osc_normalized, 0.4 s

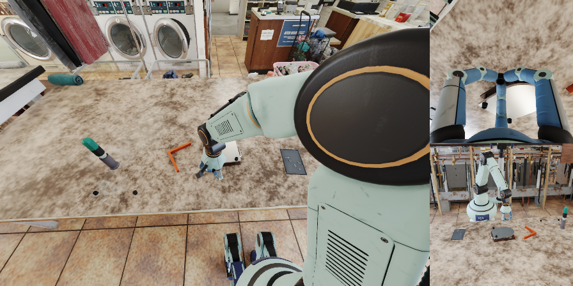R 350 199 68, -1 0 -100, 91 42 -1, 13, tips 0 -15 132, 12 7 132, -13 7 132. Base. Camera 57 207 639, 62 -3 -78, -4 -100 0

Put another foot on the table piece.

[0.113, -0.060, 0.000, -0.014, -0.001, -0.439, 1.00, 0.000, 0.000, 0.000, -0.003, -0.001, -0.006, 0.000, 0.000, 0.000, 0.000, 0.000, 0.000]
